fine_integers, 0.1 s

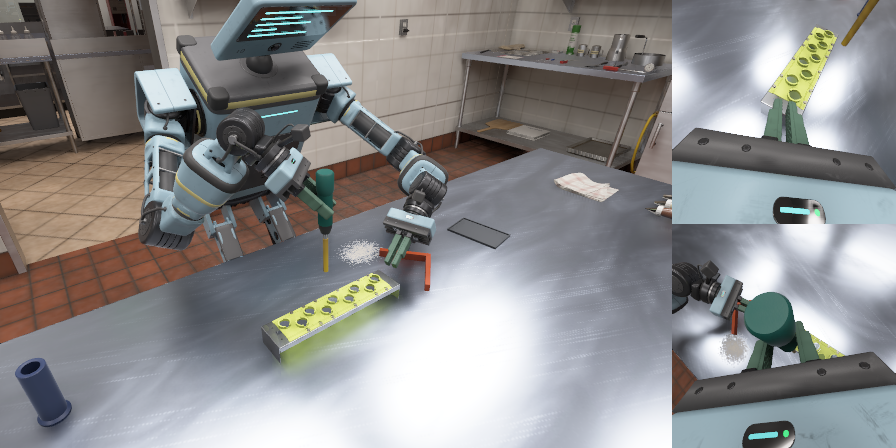R 615 -124 249, 50 53 -68, 73 -68 0, 29. L 645 34 76, 29 -80 -52, -94 -34 0, 7. Base. Camera 1175 -518 601, -70 52 -49, 60 80 0
61506,-12419,24866,-24043,-10495,-10418,2946,64518,3428,7649,19154,-13451,10760,708,0,0,0

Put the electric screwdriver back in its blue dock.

60893,-17524,25528,-24322,-10250,-10403,0,63754,5661,10204,19139,-13460,10733,854,5,-13,0
